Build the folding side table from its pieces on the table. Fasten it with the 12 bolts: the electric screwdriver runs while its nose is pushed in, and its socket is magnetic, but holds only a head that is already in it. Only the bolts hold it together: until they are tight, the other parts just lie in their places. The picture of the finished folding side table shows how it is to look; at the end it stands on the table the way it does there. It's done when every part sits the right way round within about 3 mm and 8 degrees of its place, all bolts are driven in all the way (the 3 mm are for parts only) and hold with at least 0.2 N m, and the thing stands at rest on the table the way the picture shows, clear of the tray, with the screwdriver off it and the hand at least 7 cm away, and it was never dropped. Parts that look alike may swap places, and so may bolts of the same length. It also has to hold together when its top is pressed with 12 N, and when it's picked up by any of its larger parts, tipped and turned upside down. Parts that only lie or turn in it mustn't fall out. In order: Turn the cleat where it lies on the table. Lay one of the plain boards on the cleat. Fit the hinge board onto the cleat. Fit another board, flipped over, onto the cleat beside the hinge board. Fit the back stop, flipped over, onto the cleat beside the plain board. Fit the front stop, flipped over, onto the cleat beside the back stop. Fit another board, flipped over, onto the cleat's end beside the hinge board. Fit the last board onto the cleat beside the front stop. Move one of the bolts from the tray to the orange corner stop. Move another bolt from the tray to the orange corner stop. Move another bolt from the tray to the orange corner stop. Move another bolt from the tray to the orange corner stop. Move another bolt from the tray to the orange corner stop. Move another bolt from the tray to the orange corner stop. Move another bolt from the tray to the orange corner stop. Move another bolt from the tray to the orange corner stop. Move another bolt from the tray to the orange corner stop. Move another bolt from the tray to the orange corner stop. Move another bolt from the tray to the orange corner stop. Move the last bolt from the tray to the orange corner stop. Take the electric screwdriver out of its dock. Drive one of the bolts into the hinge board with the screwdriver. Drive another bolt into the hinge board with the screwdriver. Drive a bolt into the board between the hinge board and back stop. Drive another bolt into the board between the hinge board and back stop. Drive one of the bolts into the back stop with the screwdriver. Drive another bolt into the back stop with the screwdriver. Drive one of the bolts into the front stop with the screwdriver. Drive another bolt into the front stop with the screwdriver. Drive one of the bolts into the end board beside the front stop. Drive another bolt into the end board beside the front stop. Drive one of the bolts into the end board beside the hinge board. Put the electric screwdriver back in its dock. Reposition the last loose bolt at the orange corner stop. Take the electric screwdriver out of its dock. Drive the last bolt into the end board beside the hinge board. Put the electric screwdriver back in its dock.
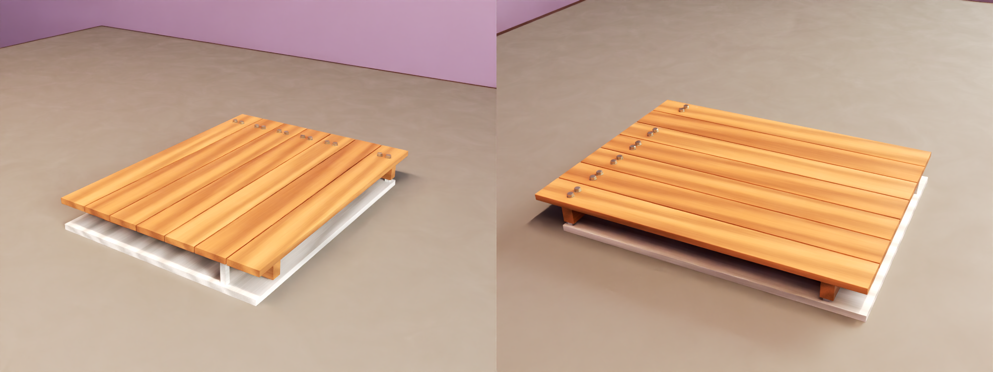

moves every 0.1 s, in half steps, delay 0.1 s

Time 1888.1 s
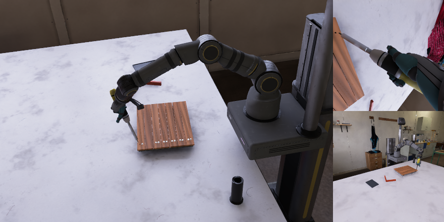C538 R443728553525567570411545488000t554581566i517530570m505524557e526660541

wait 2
R500498502
R504502506
R509508511
R509508511
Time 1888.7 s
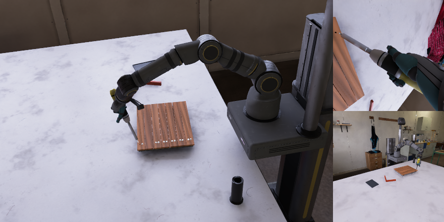C538 R443729553525567570411545488000t554581566i517530570m505524557e526659541

R507506508498500500500
R504500504
hold
hold
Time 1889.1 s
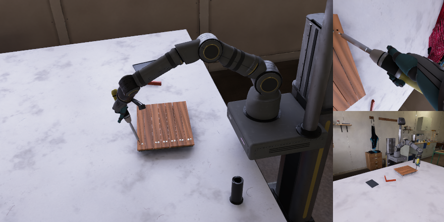C538 R444730554525567570411545488000t554581566i517530570m505524557e527659542

R500498500
hold
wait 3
R500500502
R500502502
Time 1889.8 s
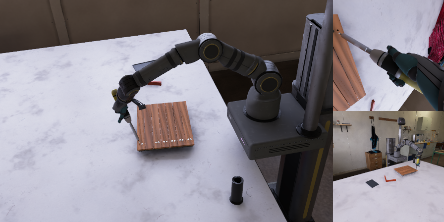C538 R444730554525567570411545488000t554581566i517530570m505524557e527658542

R500504502
hold
R500502500
R500502500
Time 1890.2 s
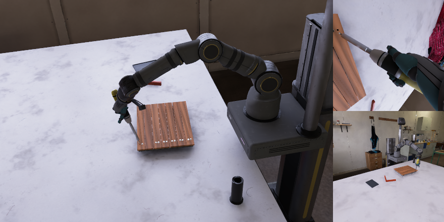C538 R444731554525567570411545488000t554581566i517530570m505524557e526659542

R500502502
R500502502
R502504502
R502504500m500503492
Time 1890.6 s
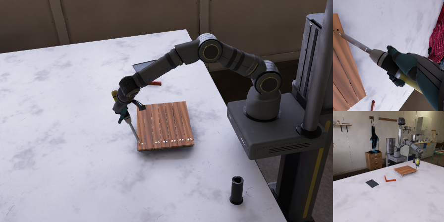C538 R444731554524567570411545488000t554581566i517530570m505524557e526659542

R500498500i501499492
hold
R500496500
Ri500499492
